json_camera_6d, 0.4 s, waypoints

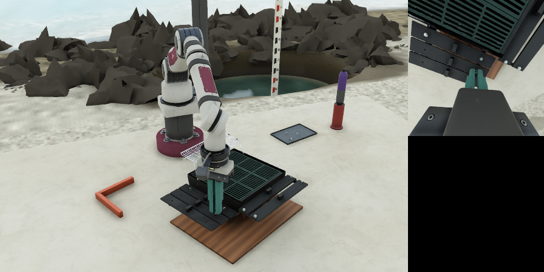R 29 179 1089, 2 88 47, 90 19 -40, 5. Camera 773, -3 -88 -47
{"arm": {"position": [0.029, 0.179, 1.089], "rotation": [0.443, -0.431, 0.786, 0.896, 0.190, -0.401], "gripper": 0.005}}

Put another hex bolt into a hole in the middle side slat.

{"arm": {"position": [0.029, 0.183, 1.092], "rotation": [0.319, -0.452, 0.833, 0.948, 0.130, -0.292], "gripper": 0.000}}
